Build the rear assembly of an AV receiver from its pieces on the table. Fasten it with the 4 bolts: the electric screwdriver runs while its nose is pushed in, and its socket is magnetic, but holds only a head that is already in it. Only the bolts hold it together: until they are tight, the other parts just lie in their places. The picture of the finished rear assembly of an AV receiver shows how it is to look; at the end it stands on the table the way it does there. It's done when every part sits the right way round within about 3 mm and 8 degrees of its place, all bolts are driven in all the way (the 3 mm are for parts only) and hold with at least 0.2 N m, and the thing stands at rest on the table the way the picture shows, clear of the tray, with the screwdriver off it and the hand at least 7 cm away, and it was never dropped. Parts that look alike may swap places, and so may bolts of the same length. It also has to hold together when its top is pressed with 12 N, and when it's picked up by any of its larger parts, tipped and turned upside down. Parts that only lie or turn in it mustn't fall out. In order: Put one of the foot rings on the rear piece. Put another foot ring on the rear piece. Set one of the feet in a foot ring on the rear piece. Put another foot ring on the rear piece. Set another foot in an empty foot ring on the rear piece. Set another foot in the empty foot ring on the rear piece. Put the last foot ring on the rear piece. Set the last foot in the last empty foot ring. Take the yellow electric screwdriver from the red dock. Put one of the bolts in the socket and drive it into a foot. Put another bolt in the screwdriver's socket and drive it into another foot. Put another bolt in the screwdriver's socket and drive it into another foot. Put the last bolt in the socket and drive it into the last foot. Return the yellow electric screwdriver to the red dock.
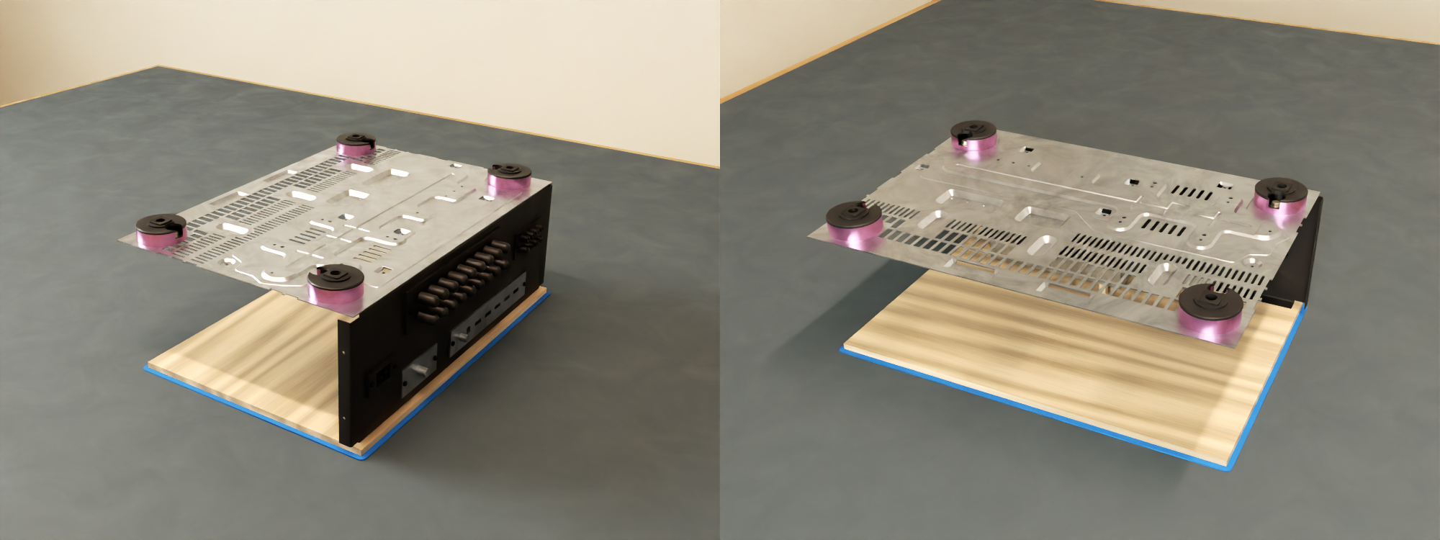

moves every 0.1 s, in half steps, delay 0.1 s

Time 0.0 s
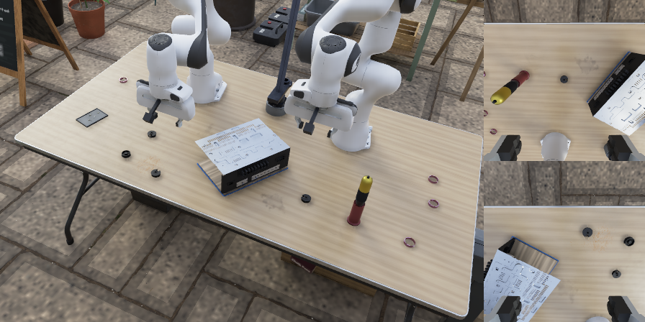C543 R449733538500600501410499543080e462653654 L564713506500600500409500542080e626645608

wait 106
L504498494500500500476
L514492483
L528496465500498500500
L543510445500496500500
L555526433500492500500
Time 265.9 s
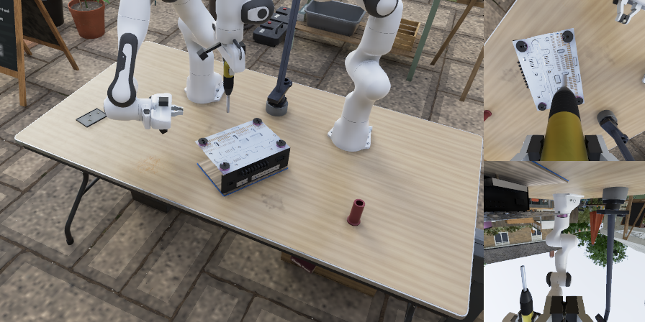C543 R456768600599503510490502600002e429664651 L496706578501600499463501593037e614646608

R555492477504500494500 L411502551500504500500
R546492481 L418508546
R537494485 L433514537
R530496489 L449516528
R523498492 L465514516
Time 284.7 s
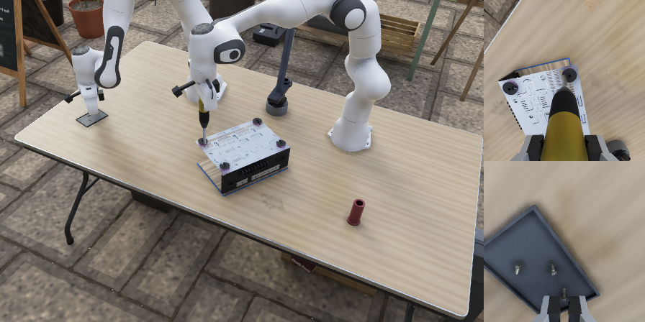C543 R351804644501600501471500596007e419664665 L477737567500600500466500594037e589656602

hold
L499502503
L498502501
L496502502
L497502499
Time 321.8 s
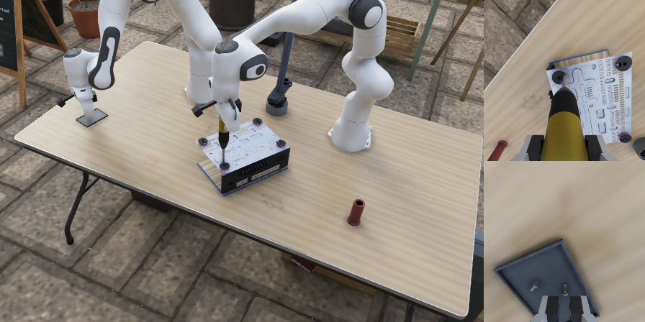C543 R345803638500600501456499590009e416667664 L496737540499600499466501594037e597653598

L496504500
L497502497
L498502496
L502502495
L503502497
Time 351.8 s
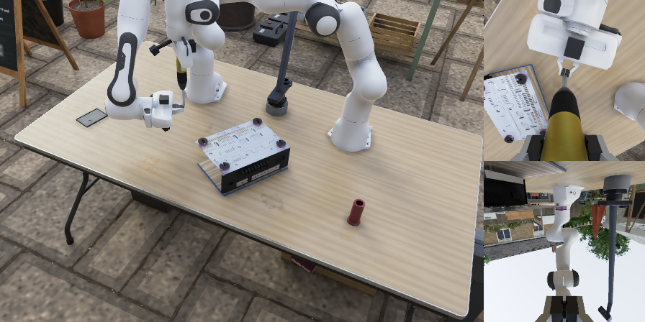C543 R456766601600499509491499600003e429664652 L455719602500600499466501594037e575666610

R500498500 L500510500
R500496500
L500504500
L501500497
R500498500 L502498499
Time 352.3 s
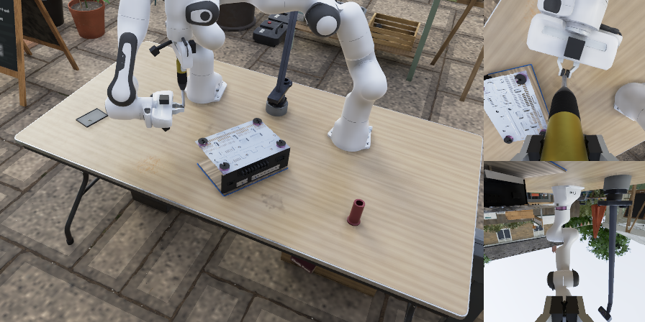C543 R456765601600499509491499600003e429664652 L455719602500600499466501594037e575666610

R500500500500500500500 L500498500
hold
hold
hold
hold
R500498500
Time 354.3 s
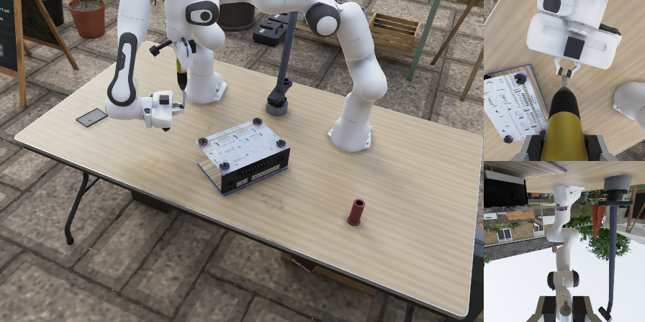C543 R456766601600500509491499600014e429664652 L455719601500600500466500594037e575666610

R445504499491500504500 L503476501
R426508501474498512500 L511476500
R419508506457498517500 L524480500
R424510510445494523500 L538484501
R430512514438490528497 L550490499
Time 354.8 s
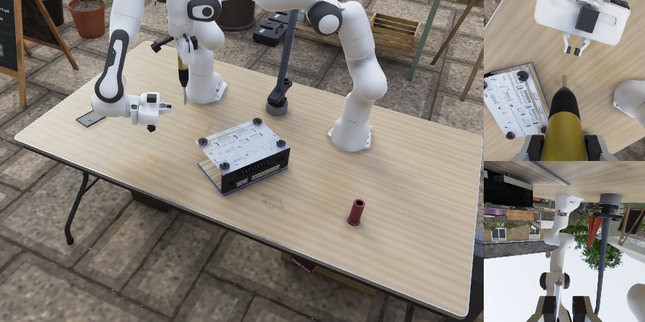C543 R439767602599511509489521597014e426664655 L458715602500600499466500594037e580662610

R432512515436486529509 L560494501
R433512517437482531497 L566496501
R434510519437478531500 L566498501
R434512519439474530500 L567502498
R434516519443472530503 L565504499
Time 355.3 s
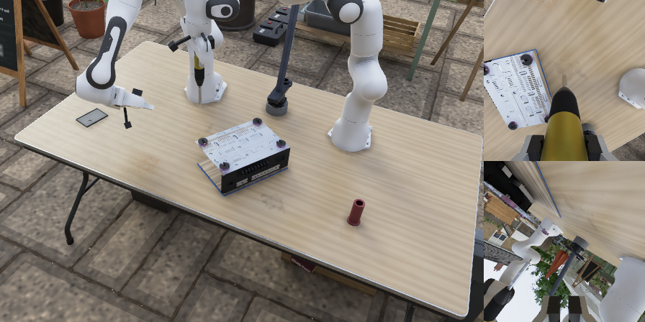C543 R421770607591541508464566566007e428660661 L475715602500600499466500594037e596652611

R434516519444468532500 L564504500
R433516522446466531500 L563504502
R435516521448462530500 L563506502
R436518523450458531500 L562508501
R434520523453456532500 L561510499
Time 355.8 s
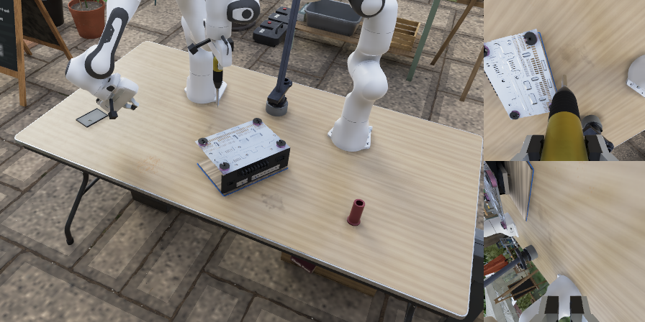C543 R403774612574567507432573511010e431657666 L492717602500600499466500594037e612646612

R433520522458454532500 L563510498
R434522523459450532500 L564510500
R436522524462448533500 L566510501
R437524526467446533500 L567512503
R435522525469444534500 L564516502
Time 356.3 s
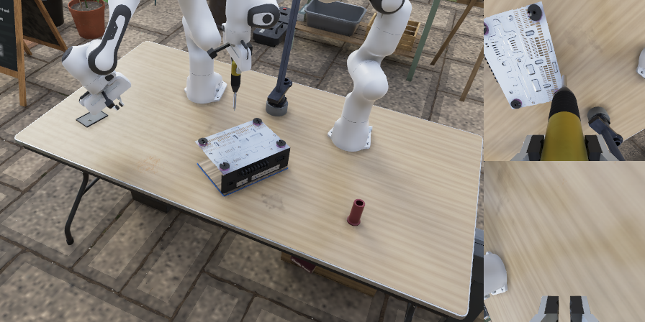C543 R387779618552585505423549458010e432655669 L507720602500600500466500594037e625645613

R434524523474442534500 L561518503
R436528523478442534500 L558520502
R439530521480440533500 L551518501e547504496
R438530524484438533500 L542518501
R436534523488442532500 L533516500
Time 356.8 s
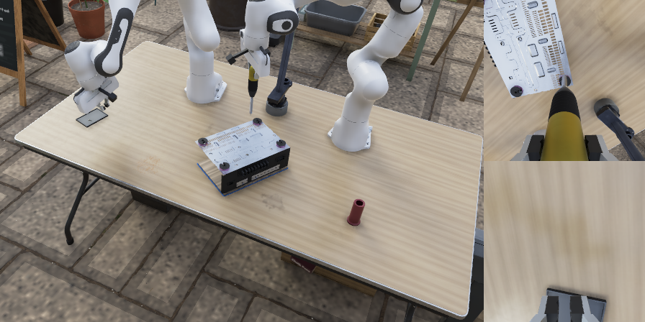C543 R370786624523597502451513414010e430656670 L523725602500600499466500594037e639645614

R432542524492448530500 L527516501
R438548524495462522500 L520514500
R452548520498480514500 L515512500
R466544513 L511510500
R481538506 L509508500
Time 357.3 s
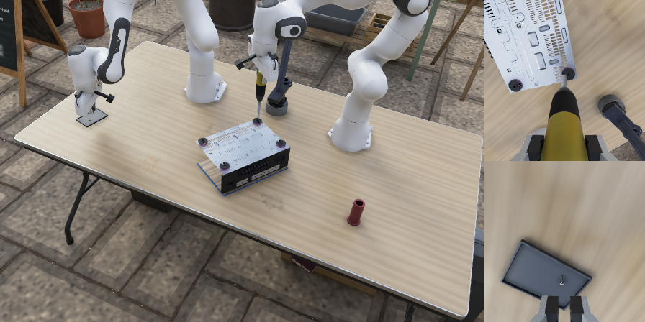C543 R353797630500600500489500401010e419663670 L530730602500600499466500594037e645646614

R488528503 L504508500
R495522502 L502506499
R498514501500500500500 L500506500
hold
hold
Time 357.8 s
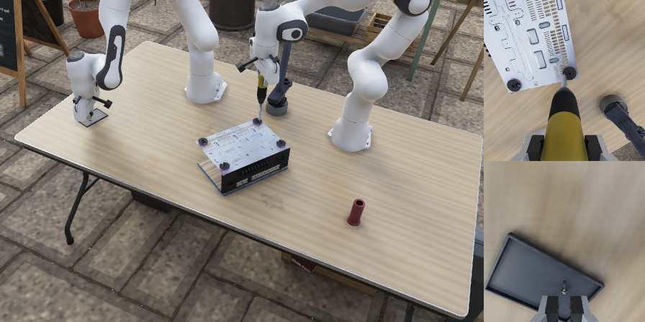C543 R350803631500600500488500401010e415666669 L530732602500600499466501594037e645646614

hold
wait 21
L500502500
L500506500
L498508501
L498506501
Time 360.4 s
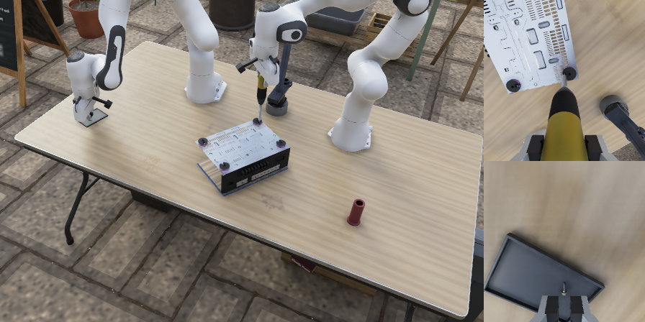C543 R350803631500600500488500401010e415666669 L530734602500600499466501594037e644646614

L501506502
L503506501
hold
L500500500
L499500498
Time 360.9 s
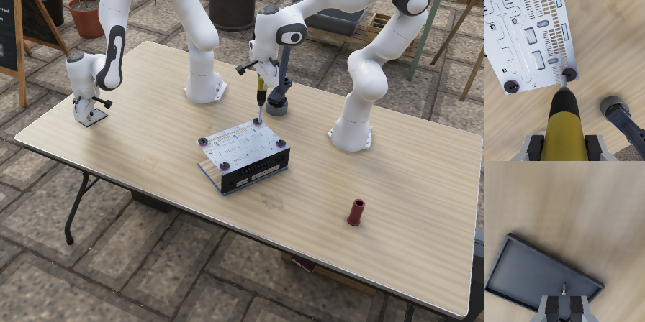C543 R350803631500600500488500401010e415666669 L531735603500600499466501594037e644646614

L501500497
L502498499
hold
L501498502
L500498504
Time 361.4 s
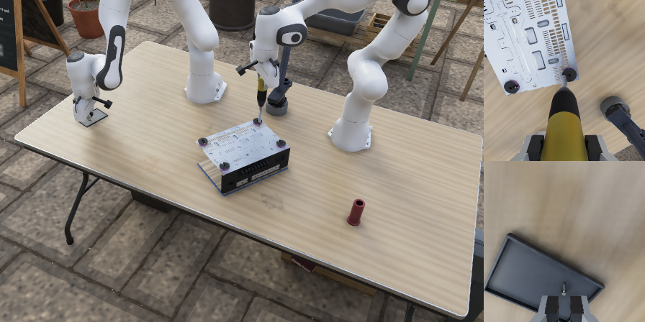C543 R350803631500600500488500401010e415666669 L531736602500600499466501594037e644646614

L497498503
hold
L497498497
L498498496
L500498496
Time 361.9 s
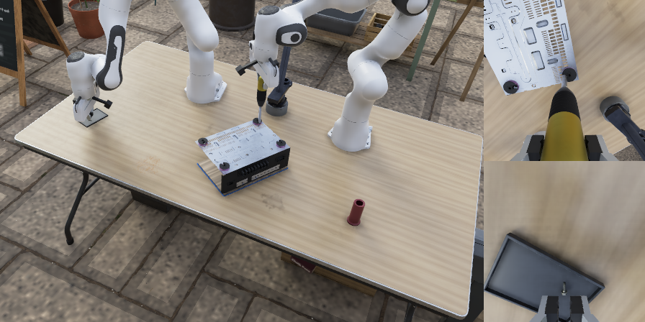C543 R350803631500600500488500401010e415666669 L530736603500600499466501594037e643646614

L503498497
hold
L504498498
L503498501
L499500503
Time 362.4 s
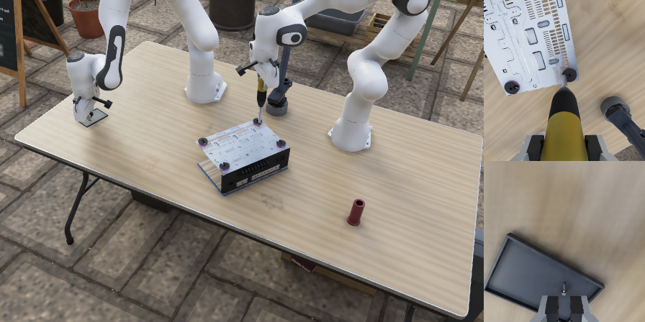C543 R350803631500600500488500401010e415666669 L531736602500600499466500594037e644646614

hold
hold
hold
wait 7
L500500500
L500502500
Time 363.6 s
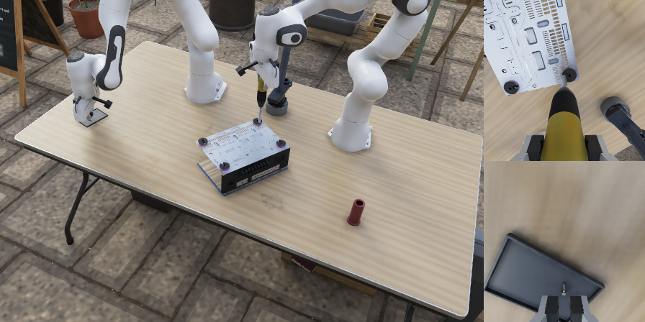C543 R350803631500600500488500401010e415666669 L531736602500600499466501594037e644646614

L502502499
L502502499
L500502500
L498502501
hold
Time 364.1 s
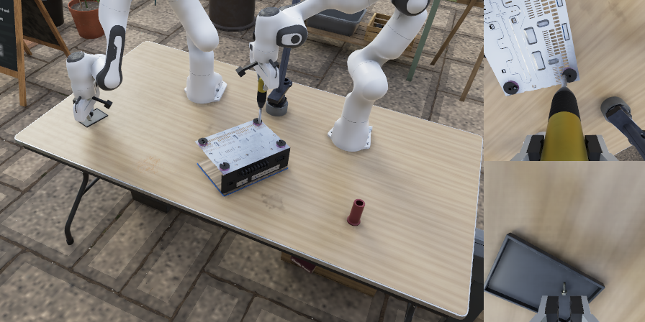C543 R350803631500600500488500401010e415666669 L531737602500600499466501594037e643646614

L499502498
hold
L502502499
L504502500
hold
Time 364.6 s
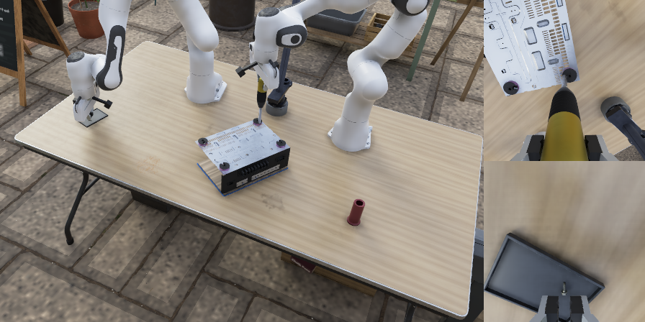C543 R350803631500600500488500401010e415666669 L531737602500600500466500594037e643646614

L502502504
hold
L500502504
L497500503
L496500502
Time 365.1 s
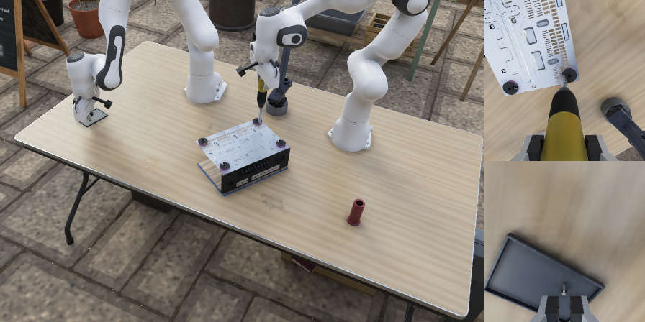C543 R350803631500600500488500401010e415666669 L531737603500600499466501594037e644646614

L497500499
L498500496
L498502496
L500502496
L503502497
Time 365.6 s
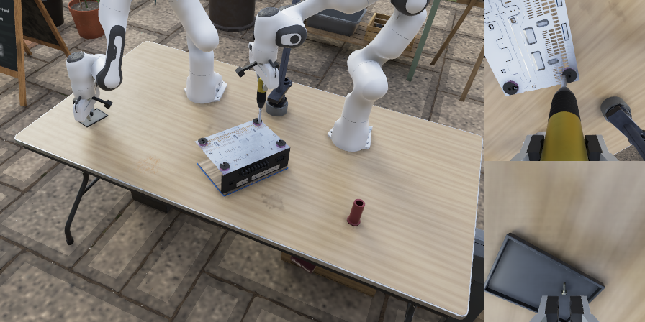C543 R350803631500600500488500401010e415666669 L530737602501600500466500594037e643645614

hold
L503502497
hold
hold
hold
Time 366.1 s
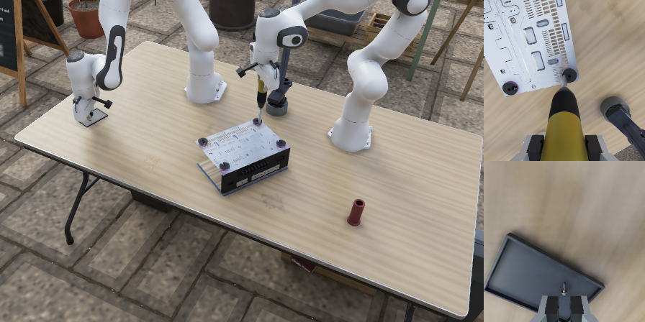C543 R350803631500600500488500401010e415666669 L531737602500600501466499594037e644646614

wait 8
L501502502
L500502504
hold
hold
L500504500
L500506500
L501506502
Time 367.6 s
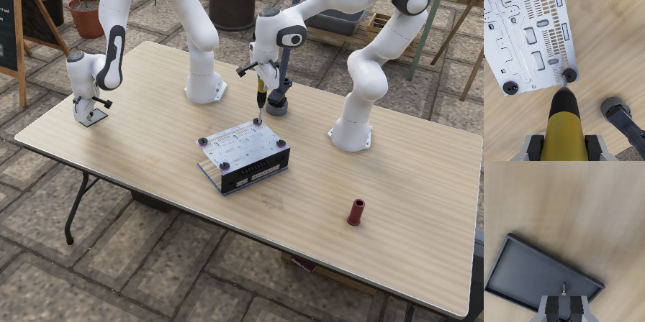C543 R350803631500600500488500401010e415666669 L531737602500600500466500594037e643646614

L501506502
hold
L502506499
L502506499
L500506500
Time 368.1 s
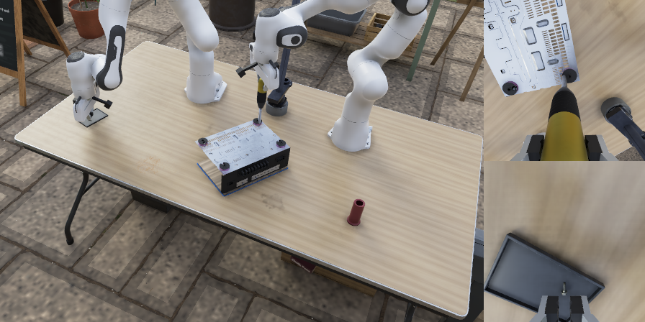C543 R350803631500600500488500401010e415666669 L531738602499600500466500594037e643646614

hold
hold
hold
hold
L500504500
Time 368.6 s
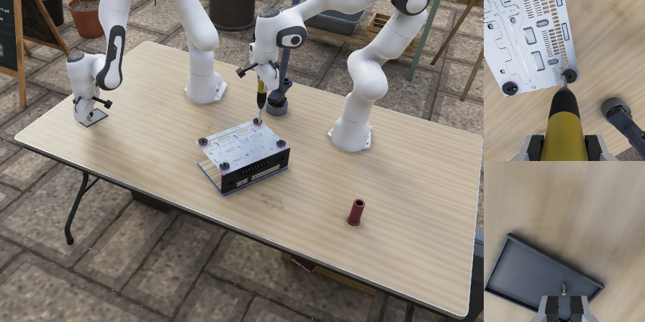C543 R350803631500600500488500401010e415666669 L531738602500600500466500594037e643645614

hold
hold
hold
hold
hold
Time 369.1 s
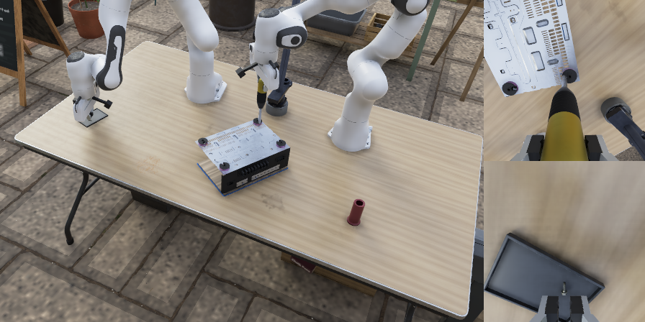C543 R350803631500600500488500401010e415666669 L531738602500600500466500594037e643645614

hold
hold
hold
hold
hold
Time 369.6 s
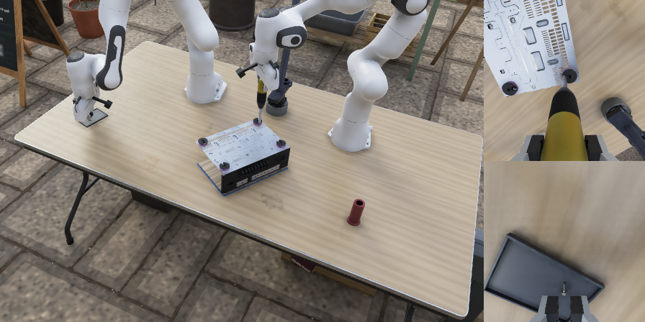C543 R350803631500600500488500401010e415666669 L531738602500600500466500594037e643645614

hold
hold
hold
hold
L500504500
L500506500
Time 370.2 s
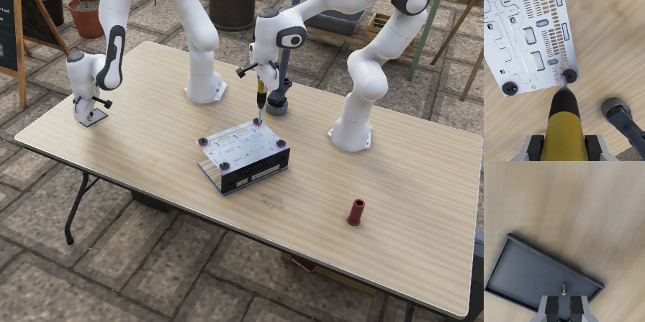C543 R350803631500600500488500401010e415666669 L531738602500600500466500594037e643645614

hold
L500506500
hold
L501506502
hold
